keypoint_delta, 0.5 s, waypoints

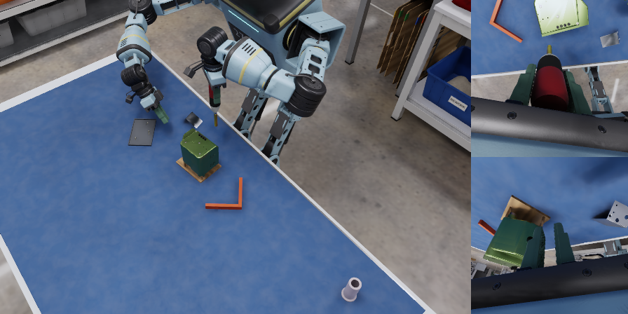R -269 1215 1163, 49 82 -30, -1 34 94, 15. L -62 963 1030, 0 100 0, -33 0 95, 37. Base. Camera 1329, 1 78 63, 100 -1 0

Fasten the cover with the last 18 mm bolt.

R494510494448537527479515525 L500499500504500491497500510
